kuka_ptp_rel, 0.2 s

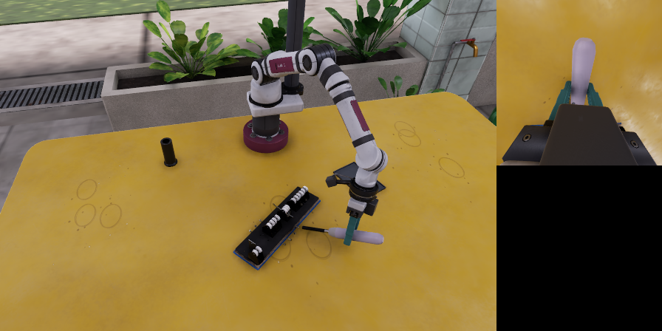R joints -17 55 73 -28 52 -34, 525 120 53, 19 -12 -98, 71 -67 22, 29. Camera 1053 -237 860, -73 11 -68, 18 98 -2

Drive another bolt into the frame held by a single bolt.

PTP_REL {A1 0.15, A2 0.01, A3 0.67, A4 0.10, A5 -0.82, A6 0.31}
GRIP(0.0)
